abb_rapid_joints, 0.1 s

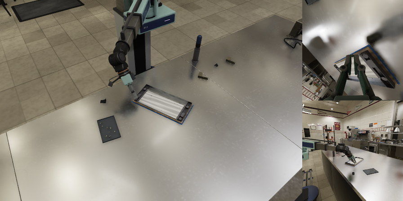R joints 46 84 110 110 32 -64 52, 656 -470 820, 59 6 -80, -77 31 -55, 6. Torso joints 580. Base. Camera 1354 -819 1647, -56 37 -74, 56 83 -1
MoveAbsJ [45.9,84.3,109.8,109.8,32.0,-63.7,52.1], vmax, fine, tool0;
g_MoveTo 6.0;
Set_torso [580.0];
Set_base [0.0,0.0,0.0];

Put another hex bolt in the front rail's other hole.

MoveAbsJ [41.1,85.9,103.2,103.2,20.5,-69.5,41.1], vmax, fine, tool0;
g_MoveTo 3.6;
